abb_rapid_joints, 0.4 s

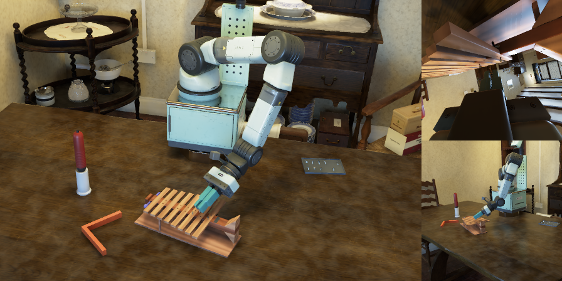R joints -60 65 -26 119 -104 38 11, 461 85 96, 71 -49 -50, 59 81 5, 6. Camera 1684 339 1072, -84 -16 -51, -21 98 4
MoveAbsJ [-59.8,64.7,-26.1,119.4,-103.7,37.5,11.5], vmax, fine, tool0;
g_MoveTo 6.1;

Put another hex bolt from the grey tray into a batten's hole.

MoveAbsJ [-59.7,64.9,-25.9,119.1,-103.4,37.5,11.4], vmax, fine, tool0;
g_MoveTo 0.0;
